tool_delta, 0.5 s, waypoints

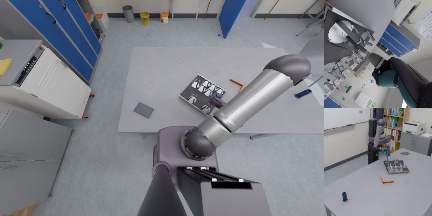R 384 658 414, 29 11 95, -95 14 27, 0, tips 35 65 102, 20 38 66, 6 37 66, -9 33 62, -22 32 59. Base. Camera 839, 0 91 41, 100 0 0

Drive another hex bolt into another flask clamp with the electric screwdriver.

R506503502500501500500t499501499i500506491m499509495r498509494l500508489 B500500500
